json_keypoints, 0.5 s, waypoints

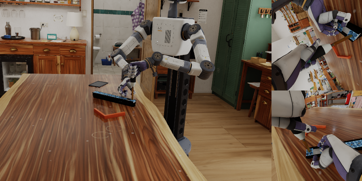R 612 121 55, 12 70 -71, 98 -18 -1, 21, tips 17 22 106, 17 72 107, 6 43 74, -10 40 66, -21 39 60. L 668 173 190, 85 34 -40, -32 94 11, 0, tips 66 -96 78, 21 -32 80, 6 -27 64, -11 -25 55, -27 -28 48. Base. Camera 1831 1252 574, -72 -64 -28, -67 74 5
{"right": {"points": [597.9, 37.5, 139.4, 592.1, 125.0, 54.9, 632.7, 117.7, 54.6], "thumb": [16.6, 21.5, 106.4], "index": [16.6, 72.1, 107.4], "middle": [5.8, 43.4, 73.8], "ring": [-10.0, 40.1, 66.0], "little": [-20.9, 38.9, 59.7]}, "left": {"points": [565.5, 132.7, 238.6, 664.3, 182.7, 191.2, 670.7, 163.9, 189.0], "thumb": [66.2, -95.9, 77.6], "index": [20.8, -32.0, 79.9], "middle": [5.6, -26.6, 64.4], "ring": [-11.4, -24.6, 55.1], "little": [-26.8, -27.6, 48.3]}, "base": [0.0, 0.0, 0.000]}

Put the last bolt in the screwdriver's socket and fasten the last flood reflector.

{"right": {"points": [597.3, 37.5, 139.6, 591.3, 125.1, 55.1, 632.3, 117.6, 54.8], "thumb": [17.0, 22.1, 106.7], "index": [16.8, 72.1, 107.3], "middle": [5.8, 43.4, 73.9], "ring": [-10.0, 40.3, 65.9], "little": [-20.7, 38.8, 59.6]}, "left": {"points": [564.5, 132.6, 237.8, 663.2, 182.6, 190.2, 669.7, 163.7, 188.0], "thumb": [64.5, -95.2, 80.0], "index": [21.0, -31.2, 74.6], "middle": [5.2, -30.1, 60.9], "ring": [-11.6, -27.2, 51.6], "little": [-27.2, -27.6, 47.9]}}
